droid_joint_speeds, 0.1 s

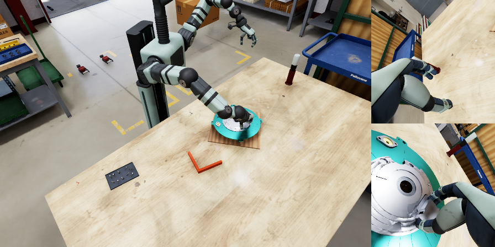R joints 112 13 1 61 -44 -37 -54, 611 -154 67, 3 5 -100, 28 96 5, 40, tips 13 11 105, 20 64 105, 5 64 105, -9 36 46. L joints 164 57 45 117 70 -12 -35, 456 302 282, 0 0 -100, -100 -1 0, 55, tips 13 -5 105, 20 -73 105, 6 -73 105, -9 -34 55. Torso joints 629. Base. Camera 776 -1027 983, -36 59 -72, 88 46 -7

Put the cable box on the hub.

[0.07, -0.14, -0.09, 0.04, 0.11, 0.03, 0.01, 0.69, 0.000, 0.000, 0.000, 0.000, 0.000, 0.000, 0.000, 0.000, 0.000, 0.000, 0.000, 0.000, -0.01, 0.00, 0.00, -0.01, -0.01, 0.00, 0.00, 0.31, 0.000, 0.000, 0.000, 0.000, 0.000, 0.000, 0.000, 0.000, 0.000, 0.000, 0.000, 0.000, 0.000, 0.000, 0.000, 0.00]
